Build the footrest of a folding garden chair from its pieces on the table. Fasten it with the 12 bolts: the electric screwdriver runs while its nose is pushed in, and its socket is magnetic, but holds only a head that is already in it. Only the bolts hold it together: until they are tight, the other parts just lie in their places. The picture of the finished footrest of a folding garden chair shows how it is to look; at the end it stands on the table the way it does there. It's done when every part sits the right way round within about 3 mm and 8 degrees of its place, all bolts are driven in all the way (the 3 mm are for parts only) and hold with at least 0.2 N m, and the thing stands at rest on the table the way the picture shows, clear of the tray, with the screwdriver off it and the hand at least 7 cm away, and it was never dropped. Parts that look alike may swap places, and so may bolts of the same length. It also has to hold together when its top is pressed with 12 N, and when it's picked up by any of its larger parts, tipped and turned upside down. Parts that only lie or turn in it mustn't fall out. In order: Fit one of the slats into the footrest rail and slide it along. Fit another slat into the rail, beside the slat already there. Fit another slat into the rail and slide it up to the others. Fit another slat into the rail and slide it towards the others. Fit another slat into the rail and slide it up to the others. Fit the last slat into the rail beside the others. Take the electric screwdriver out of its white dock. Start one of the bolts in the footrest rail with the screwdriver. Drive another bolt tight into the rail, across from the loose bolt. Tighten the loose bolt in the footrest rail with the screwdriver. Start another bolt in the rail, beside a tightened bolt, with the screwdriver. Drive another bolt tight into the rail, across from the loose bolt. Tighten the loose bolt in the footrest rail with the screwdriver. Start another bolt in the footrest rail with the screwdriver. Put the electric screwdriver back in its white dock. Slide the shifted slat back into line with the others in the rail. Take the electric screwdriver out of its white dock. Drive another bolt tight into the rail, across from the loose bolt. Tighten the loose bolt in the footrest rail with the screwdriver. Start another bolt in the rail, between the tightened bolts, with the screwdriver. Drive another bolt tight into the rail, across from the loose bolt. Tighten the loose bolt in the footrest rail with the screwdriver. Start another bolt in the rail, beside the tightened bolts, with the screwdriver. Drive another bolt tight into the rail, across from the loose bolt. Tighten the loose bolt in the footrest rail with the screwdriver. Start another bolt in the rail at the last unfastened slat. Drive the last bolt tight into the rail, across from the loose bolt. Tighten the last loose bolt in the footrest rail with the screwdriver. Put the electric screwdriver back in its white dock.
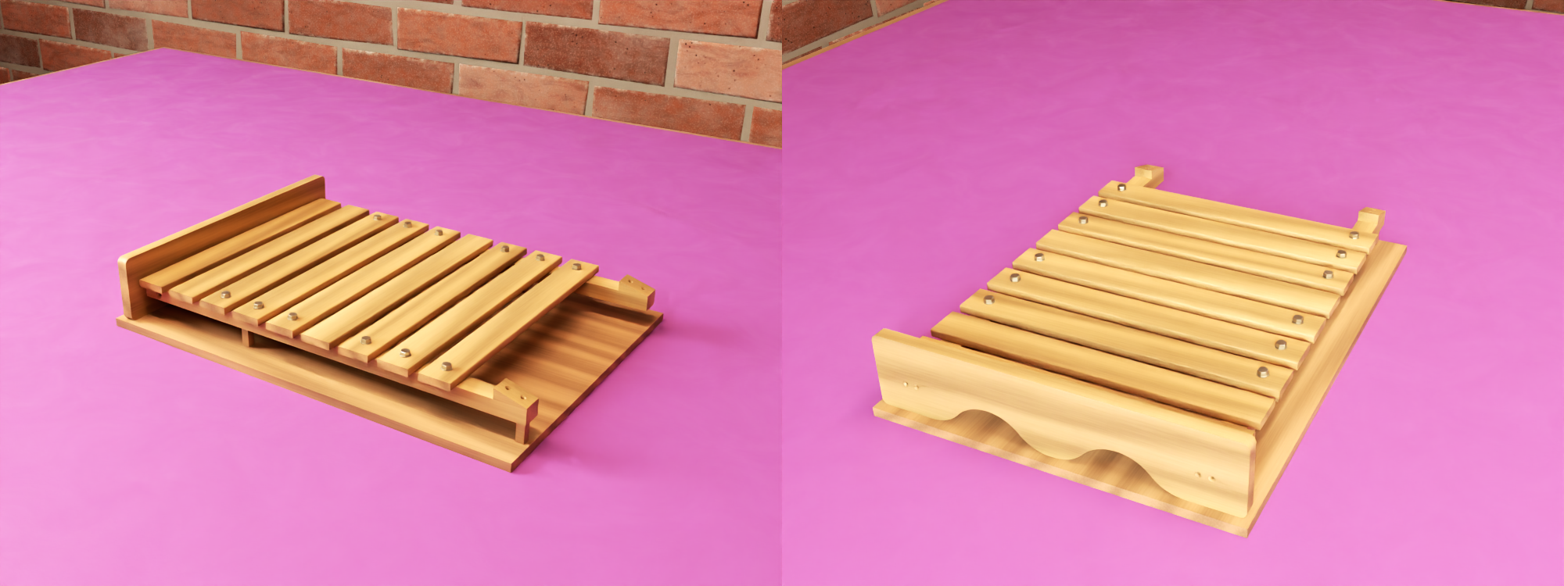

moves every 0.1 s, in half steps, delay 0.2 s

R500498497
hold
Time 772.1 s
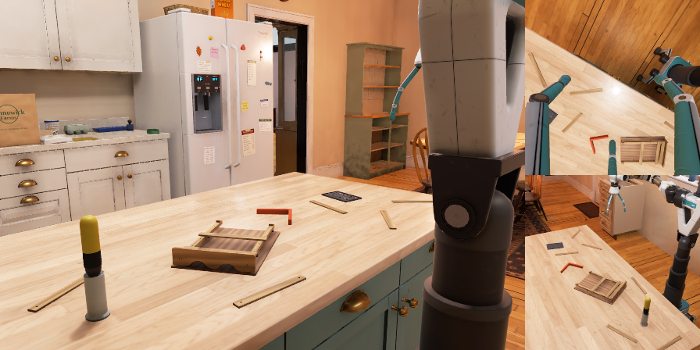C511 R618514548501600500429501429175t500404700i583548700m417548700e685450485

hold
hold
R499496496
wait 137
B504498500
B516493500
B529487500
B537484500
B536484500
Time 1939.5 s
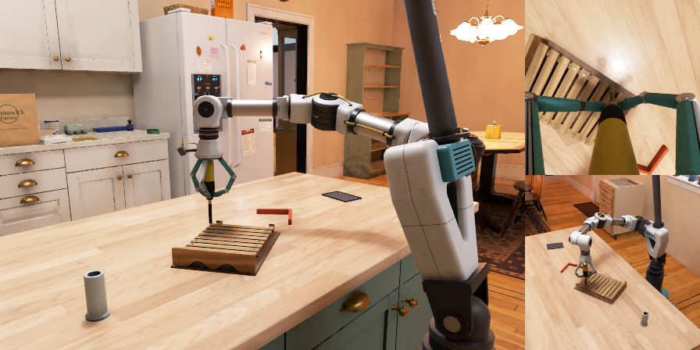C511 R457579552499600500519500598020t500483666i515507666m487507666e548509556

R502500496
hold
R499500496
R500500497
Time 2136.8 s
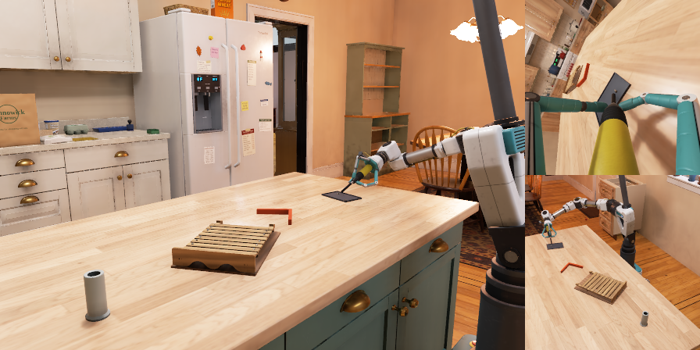C511 R595596690425542448535591524020t500485666i515510666m487509666e712545664

hold
hold
hold
hold
hold
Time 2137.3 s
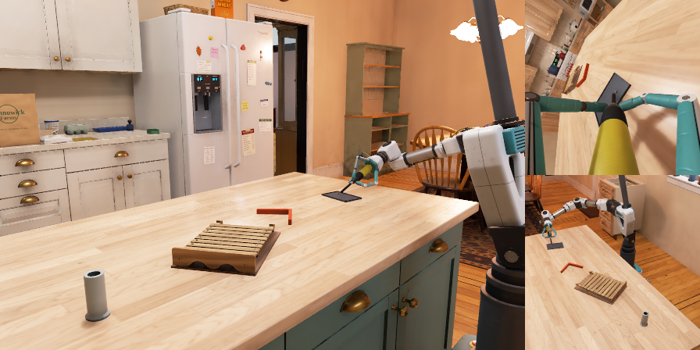C511 R595596690425543449535590524020t500485666i515510666m487509666e713545664

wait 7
R502494499503498500500
R500496500510494502500
R498496501519488507500
R497496500526482512500
R496496501531478515500
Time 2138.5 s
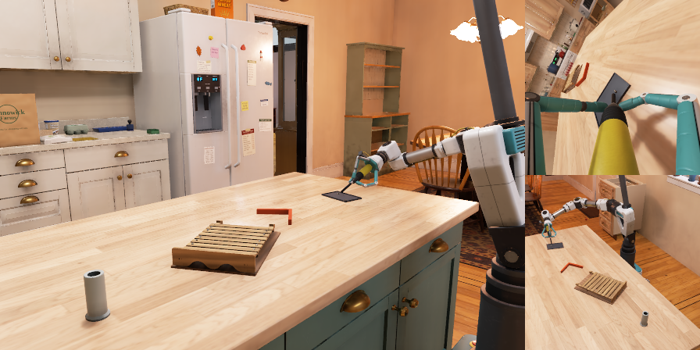C511 R595596691426543449533590529020t500485666i515510666m487509666e712545664

R496494501536476517500
R497494503536476517500
R498494501536476517500
R497496503533478514500
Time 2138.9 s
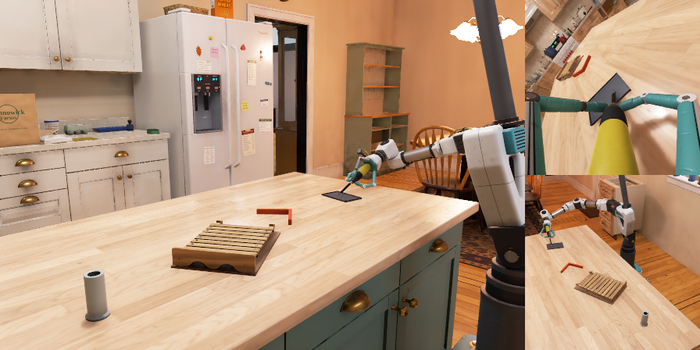C511 R594596691428546448521586547020t500485666i515510666m487509666e710545664

R497496500526482512500
R497494497518488508500e482498500
hold
R500494497506498500500
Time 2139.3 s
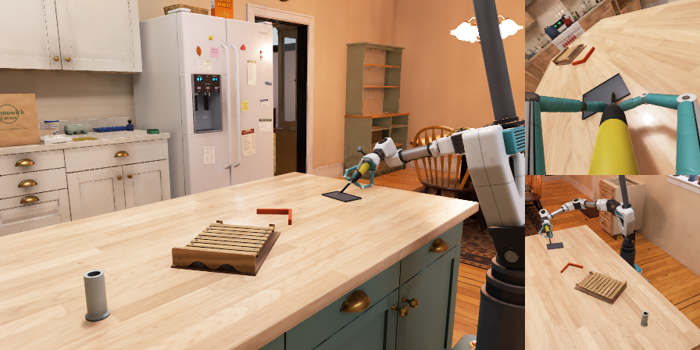C511 R594596692430548447506577563020t500485666i515510666m486509666e707545664

hold
hold
hold
R502494496
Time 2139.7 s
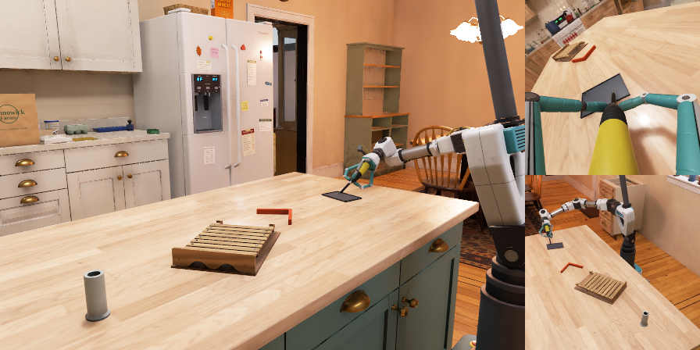C511 R594596692430549447505576565020t500485666i515510666m486509666e707545664

R502496496
R500500497
R500502497
R500502497
R500504497
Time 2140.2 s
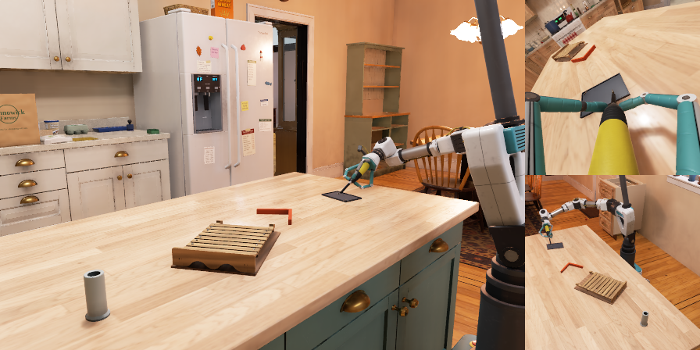C511 R594596692430549448505576565020t500485666i515510666m486509666e707545664

R500506497
R500494497
hold
hold
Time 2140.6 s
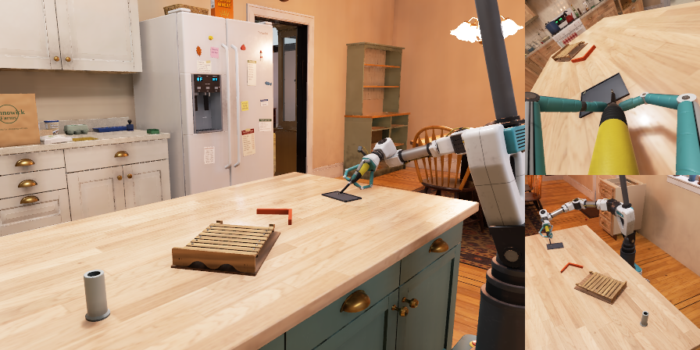C511 R594597692430548447504576565020t500485666i515509666m487509666e706546664

hold
hold
hold
hold
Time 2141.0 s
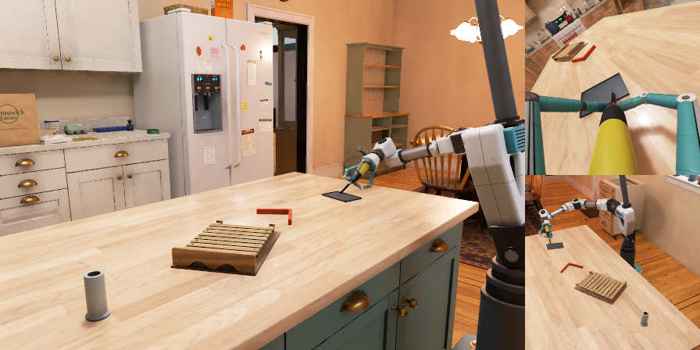C511 R594597692430549447505576565020t500485666i515509666m487509666e706545664

Rm527490480
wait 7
R499496496
hold
R496498493
R492498491
R490496488
R488496486
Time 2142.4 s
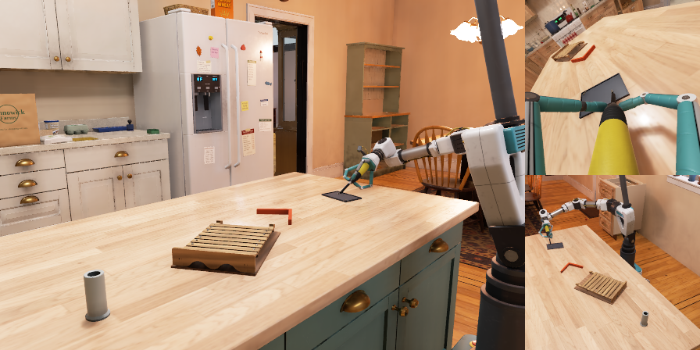C511 R593597692430549448505576565020t500485666i515509666m487509666e706545664

R487496485
R485496486
R485496486
R485496486
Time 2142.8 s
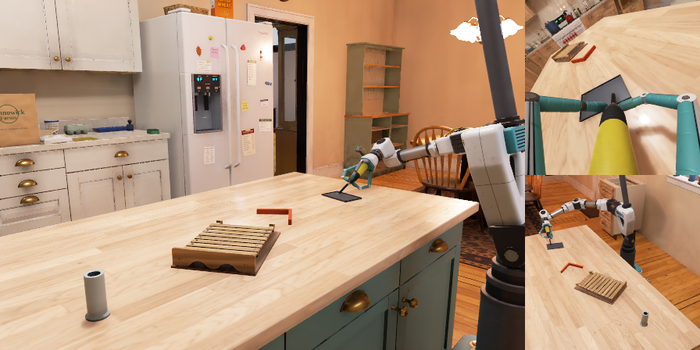C511 R591597690430549447505576565020t500485666i515509666m487509666e706545664

R487496488
R488496486
R488496486
R487496485
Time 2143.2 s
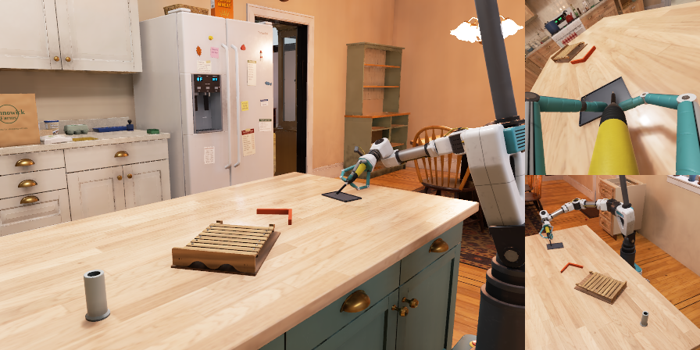C511 R589597689430549447505576565020t500485666i515509666m487509666e705545664

R485496486
R485496486
R488496486
R488496486
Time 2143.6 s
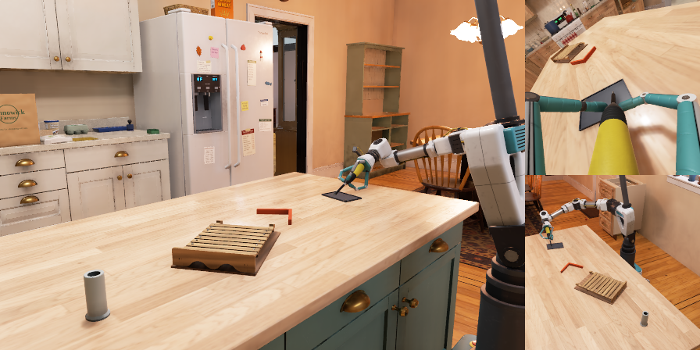C511 R586597687430549447505576565020t500485666i515509666m487509666e705546664

R488496486
R485496486
R485496486
R485496486
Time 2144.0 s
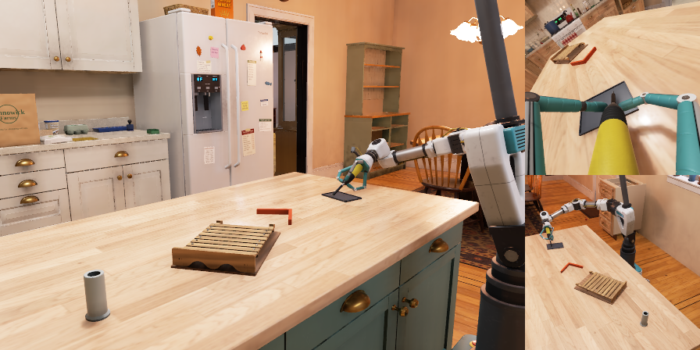C511 R584597685430549447505576565020t500485666i515509666m487509666e704546664

R488496486
R491496489
hold
R496496495
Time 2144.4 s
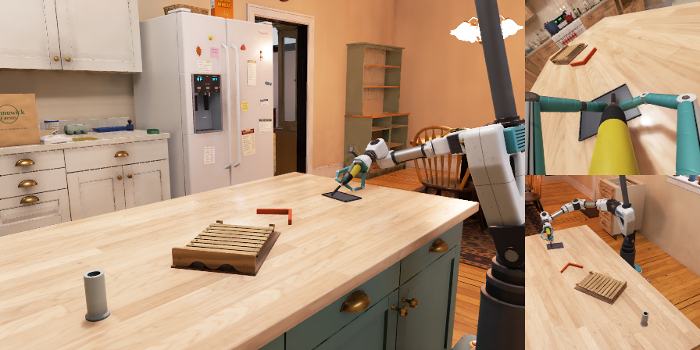C511 R582597683430549447505576565020t500485666i515509666m487509666e703546664

hold
hold
R500496497497502497500
R503496497489508491500
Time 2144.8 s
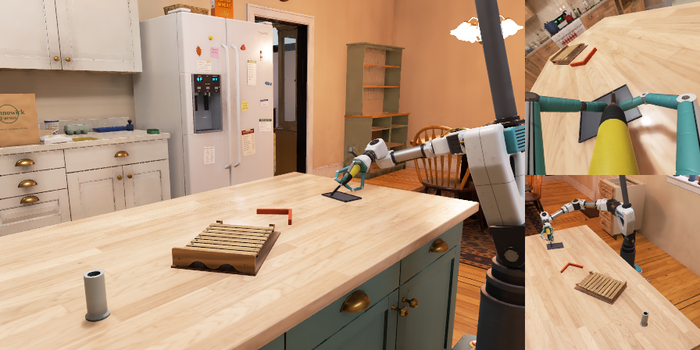C511 R581597683430549447505576565020t500485666i515509666m487509666e703546664

R504496499487512488500
hold
hold
R498496494
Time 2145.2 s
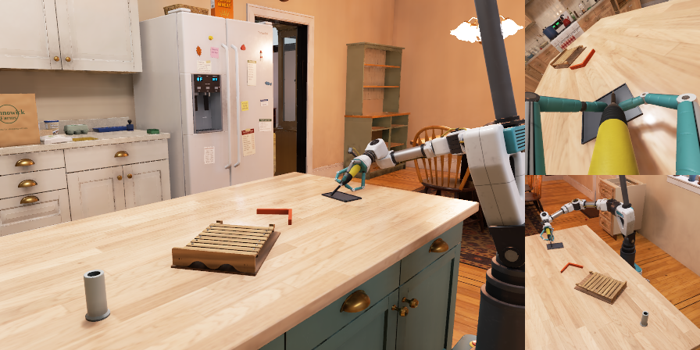C511 R582597683430549448511580559020t500485666i515509666m487509666e703546664

R496496493
R496496493
R496496495
R496494495
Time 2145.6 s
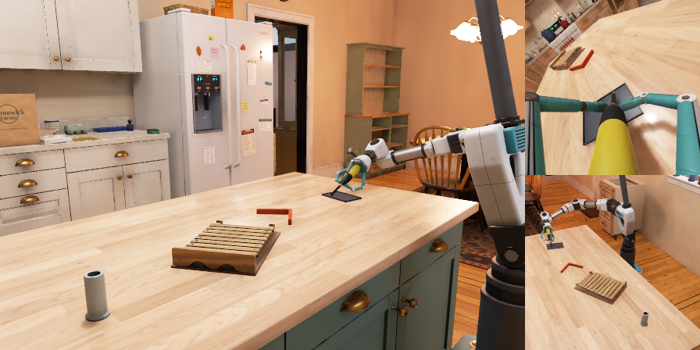C511 R582597683430549448512580559020t500485666i515509666m487509666e703546664

R495492494
hold
R496490495
hold
R500490497
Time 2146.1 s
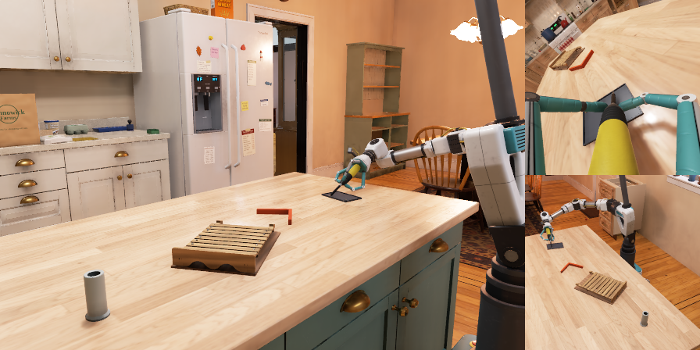C511 R581596683430549448512580559020t500485666i515510666m486509666e703545664

R504490499500500500500
R508488501
R513486500e500494500
R513484497
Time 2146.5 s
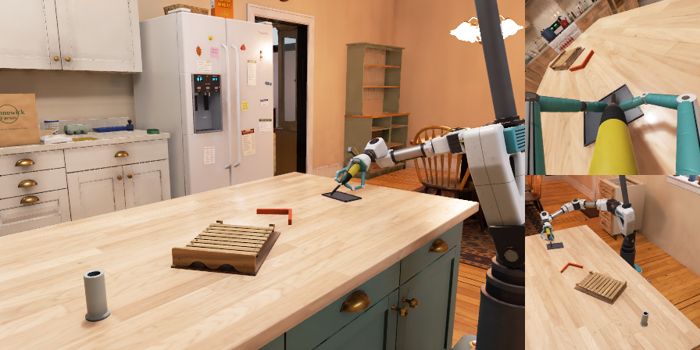C511 R581596683430549448512580559020t500485666i515510666m486509666e703545665

R513484491
R512486490
hold
hold
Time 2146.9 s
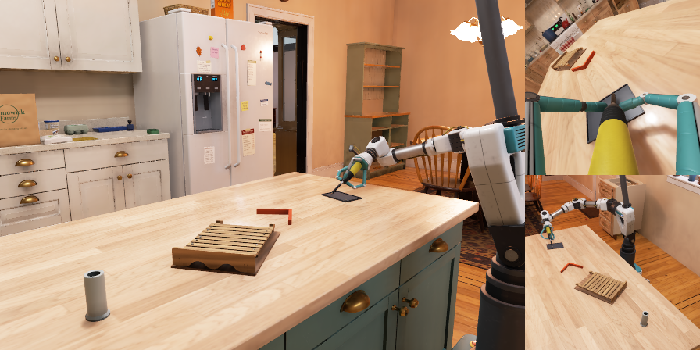C511 R583594683430549448512580559020t500485666i515510666m486509666e705544664

hold
R502496496
hold
hold
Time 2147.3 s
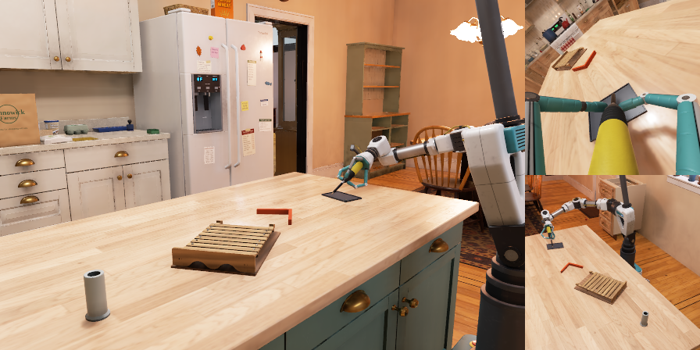C511 R584593682430549448512580559020t500485666i515510666m486509666e706543664

hold
hold
hold
hold
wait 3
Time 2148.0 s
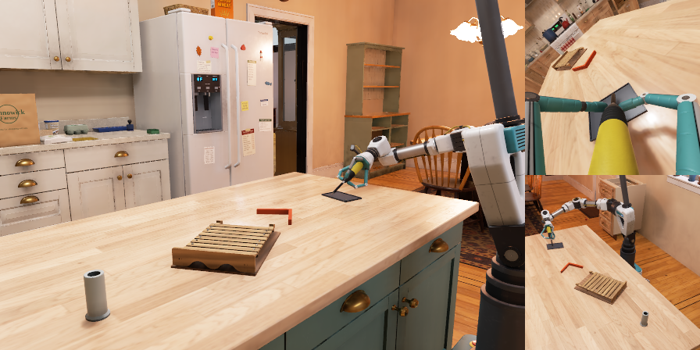C511 R584593682430549448512580559020t500485666i515510666m486509666e706543664

hold
hold
hold
hold
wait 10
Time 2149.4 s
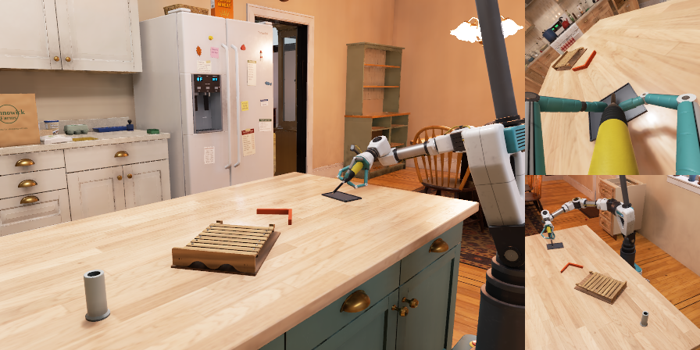C511 R584593682430549448512580559020t500485666i515510666m486509666e706543664

hold
hold
hold
hold
hold
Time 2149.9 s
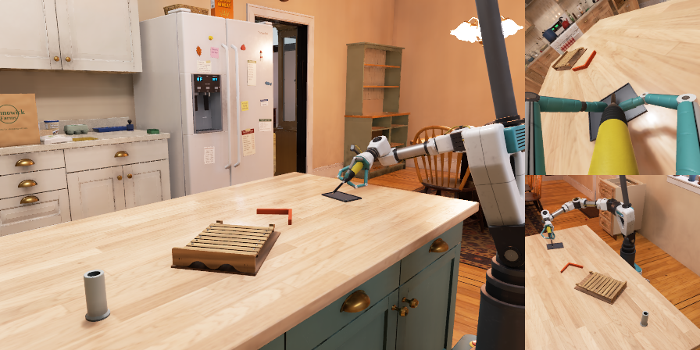C511 R584593682430549448512580559020t500485666i515510666m486509666e706543664

hold
hold
hold
hold
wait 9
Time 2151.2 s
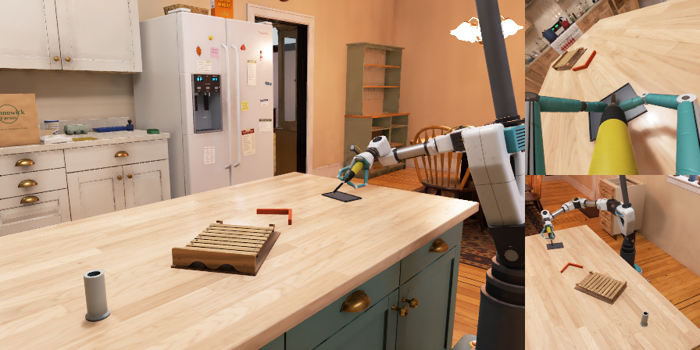C511 R584593682430549448512580559020t500485666i515510666m486509666e706543664

Rm527490479
hold
hold
hold
hold
Ri470487478
hold
Ri470487477
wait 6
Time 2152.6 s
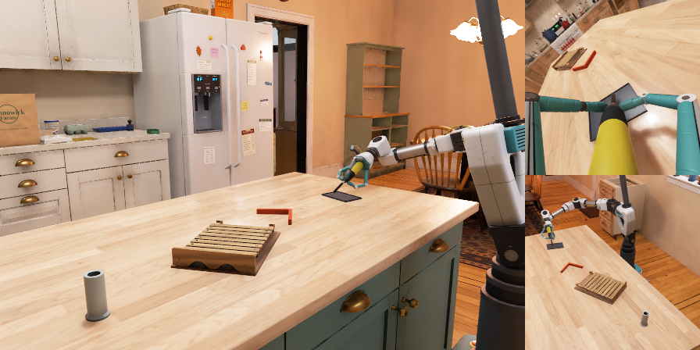C511 R584593682430549448512580559020t500485666i515510666m486509666e706543664

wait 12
R500494497
R500480497
R499460496
R502440496
R502430496
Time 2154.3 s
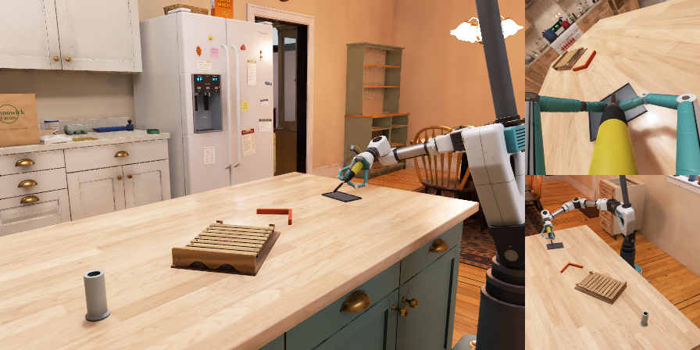C511 R584593682430549448512580559020t500485666i515510666m486509666e706543664

R503434497
R500448497
R500466497
hold
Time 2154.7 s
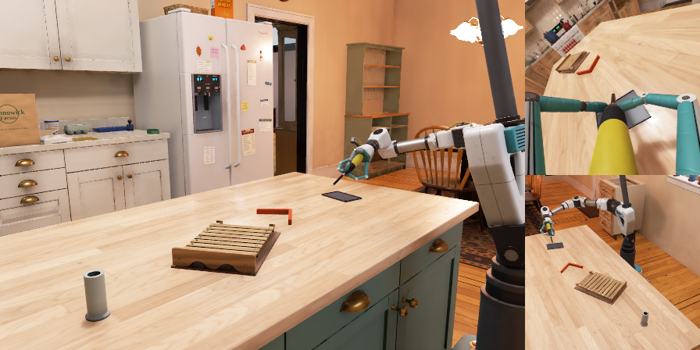C511 R584582682430549448512580559020t500485666i515510666m486509666e707539665

hold
hold
hold
hold
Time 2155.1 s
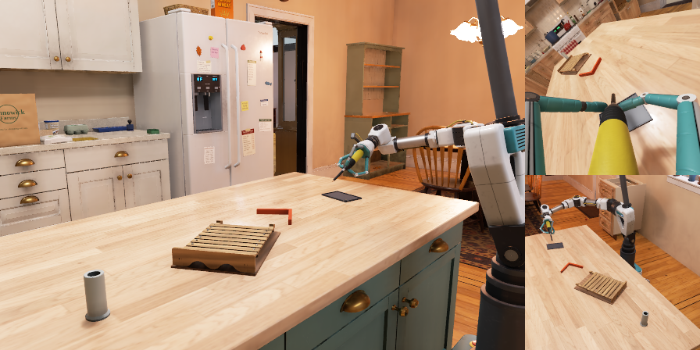C511 R584580682430549448512580559020t500485666i515510666m486509666e707538665

hold
Ri470486477 B500508500
B500521500
R496494493 B500537500
B500550500
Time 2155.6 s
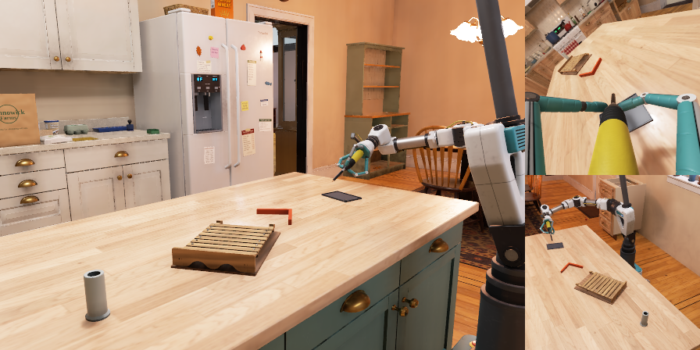C511 R583580681430548447512581558020t500485666i515509666m486509666e705538662

B500557500
B500556500
B499548500
B499535500
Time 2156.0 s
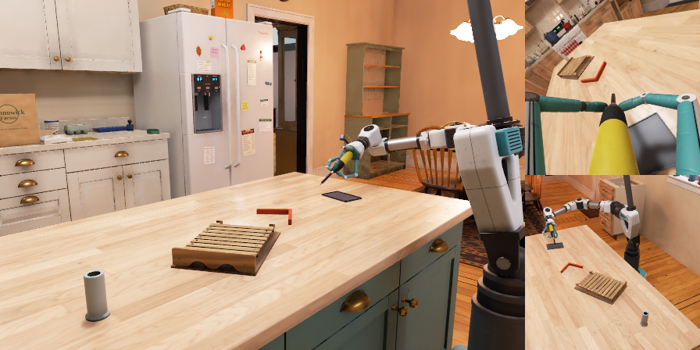C511 R563578660431550448512579560020t500485666i515509666m486509666e688538645

B500520500
hold
hold
hold
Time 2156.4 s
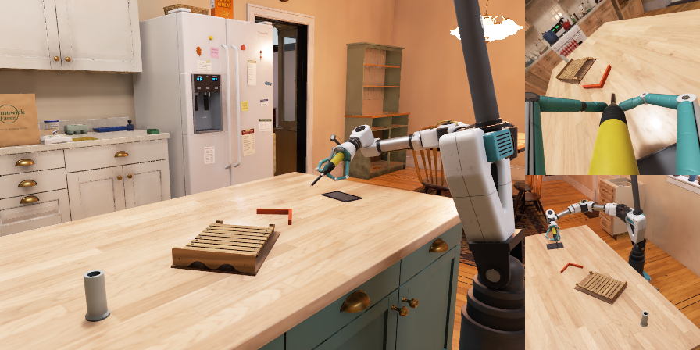C511 R559580656430549448512580559020t500485666i515509666m486509666e682539638

hold
hold
hold
hold
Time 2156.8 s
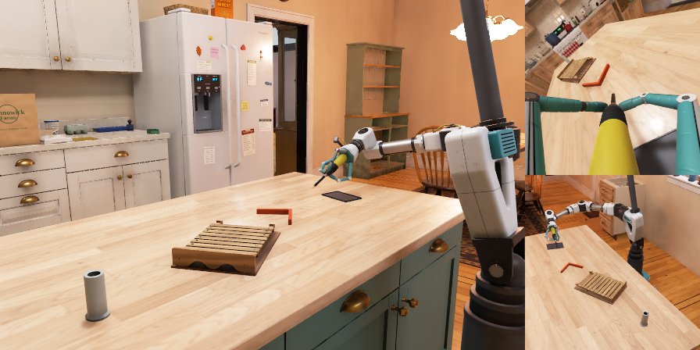C511 R558580656430549448512580559020t500485666i515509666m486509666e681538638

hold
hold
hold
hold
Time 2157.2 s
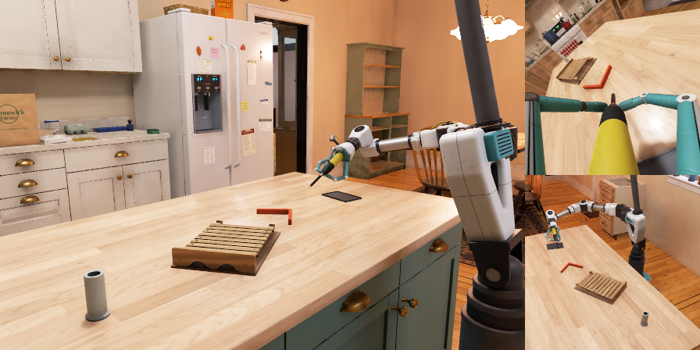C511 R558580655430549448512580559020t500485666i515509666m486509666e681539638

hold
hold
R495492491 B500499500
R507498502
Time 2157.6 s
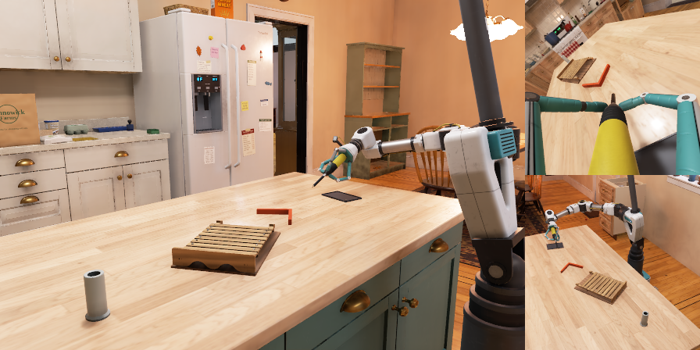C511 R558580655430549448512580559020t500485666i515509666m486509666e681538638

hold
hold
hold
hold
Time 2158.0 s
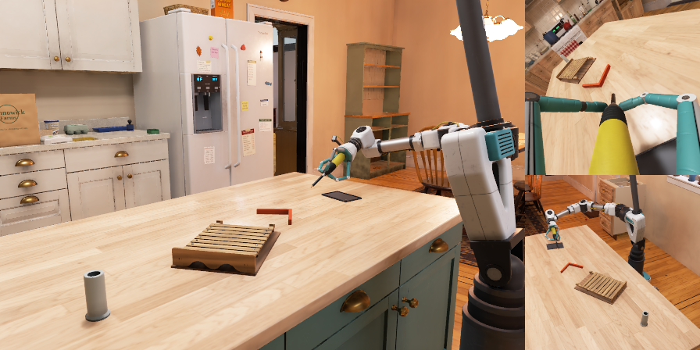C511 R560580657430549448512580558020t500485666i515509666m486509666e682539639

hold
hold
hold
hold
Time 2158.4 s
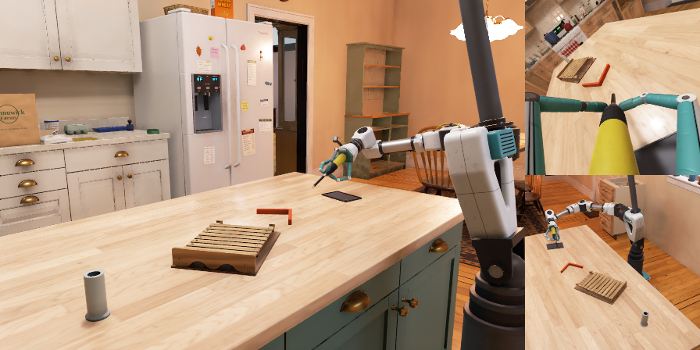C511 R559580656430549448512580559020t500485666i515509666m486509666e682538639

hold
hold
hold
hold
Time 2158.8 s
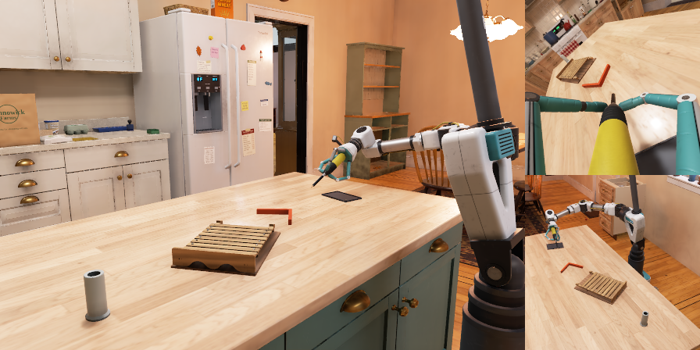C511 R560580657430549448512580558020t500485666i515509666m486509666e682539639

hold
hold
hold
hold
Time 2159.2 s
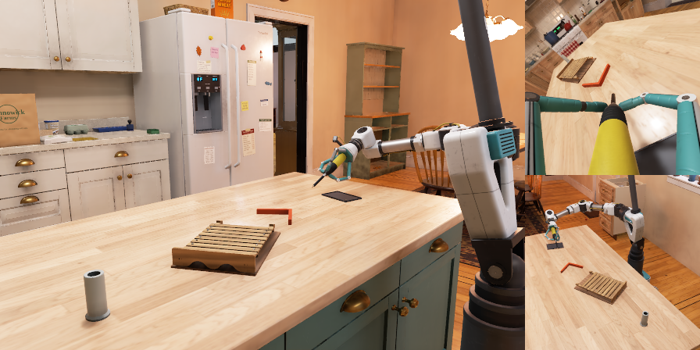C511 R559580656430549448512580559020t500485666i515509666m486509666e682538639

hold
hold
hold
hold
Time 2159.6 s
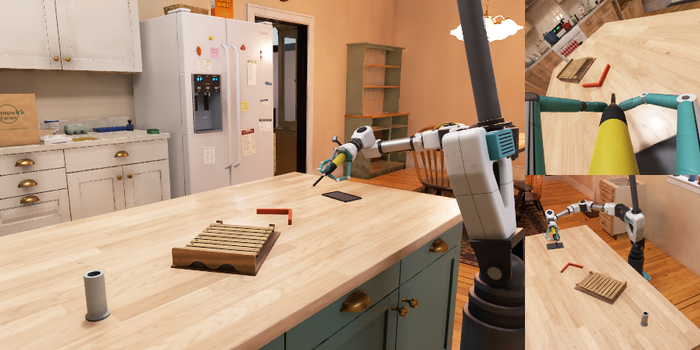C511 R560580657430549448512580559020t500485666i515509666m486509666e682539639

hold
hold
hold
hold
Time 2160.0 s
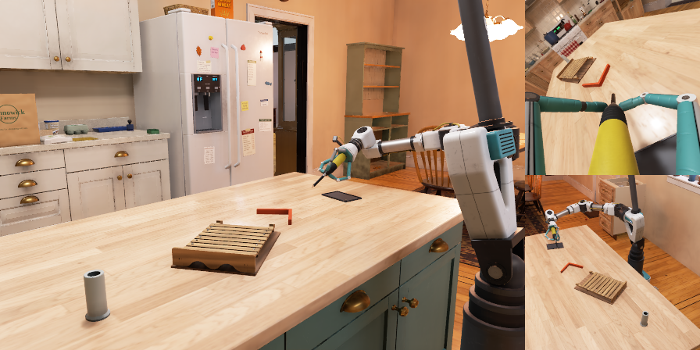C511 R559580656430549448512580559020t500485666i515509666m486509666e682538638

hold
hold
hold
hold
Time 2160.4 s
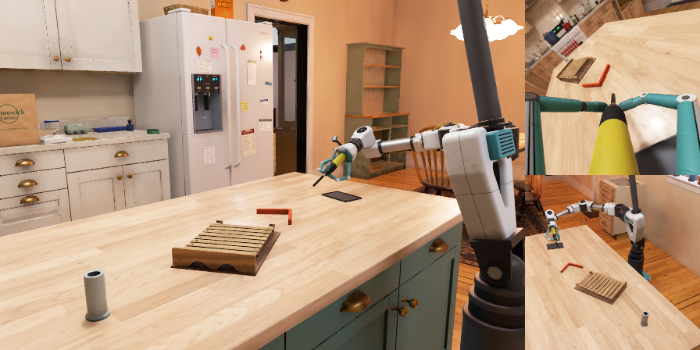C511 R559580657430549448512580559020t500485666i515509666m486509666e682539638

hold
hold
hold
hold
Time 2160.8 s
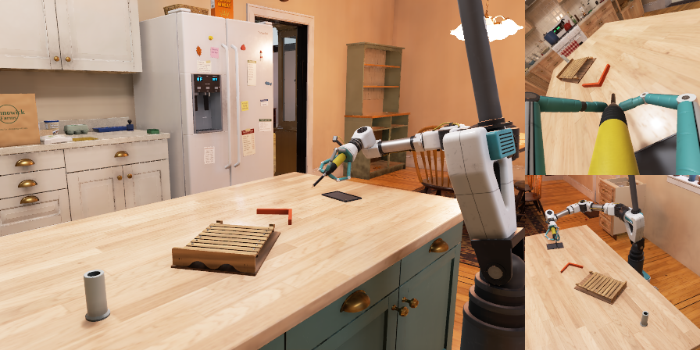C511 R559580656430549448512580559020t500485666i515509666m486509666e682538638

hold
hold
hold
hold
hold
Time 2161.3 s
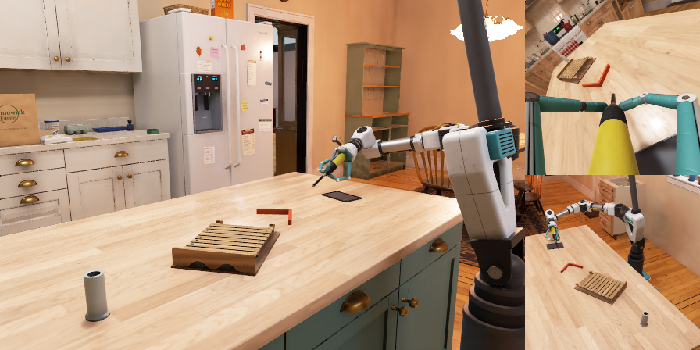C511 R559580657430549448512580559020t500485666i515509666m486509666e682539638

hold
hold
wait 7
R498492491504502499500
R496480477513506497500m527489479
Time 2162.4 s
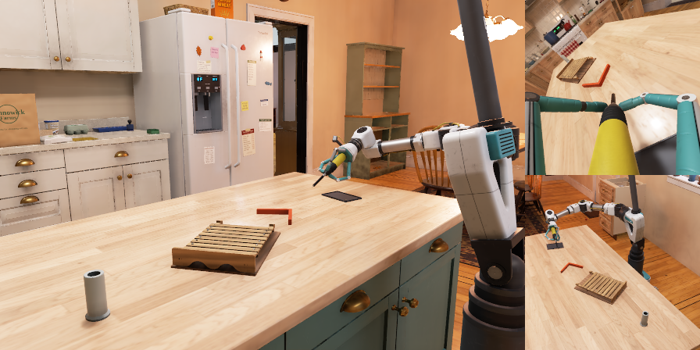C511 R559580657430549448512580559020t500485666i515509666m486509666e682539638

R491466455525510492500i470487478
R483452425539516487500
R472448400549520484500i470487477
R463454381552520484500
